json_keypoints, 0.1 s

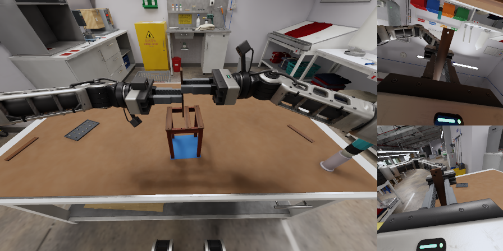R 430 7 371, -1 100 0, 100 1 0, 22. L 429 29 343, 1 -100 -1, 100 1 0, 24. Base. Head 0 44. Camera 122 0 525, 72 0 -70, 0 -100 0
{"right": {"points": [431.0, -112.9, 370.7, 408.6, 6.9, 370.5, 450.6, 7.3, 370.6]}, "left": {"points": [427.1, 149.0, 344.0, 450.6, 29.3, 342.9, 406.7, 28.7, 342.9]}, "base": [0.0, 0.0, 0.000], "head": [-0.001, 0.770]}

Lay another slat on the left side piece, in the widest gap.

{"right": {"points": [431.0, -112.9, 370.6, 410.0, 6.9, 370.5, 449.2, 7.3, 370.6]}, "left": {"points": [427.7, 149.0, 344.0, 448.8, 29.2, 342.9, 409.7, 28.7, 342.9]}}
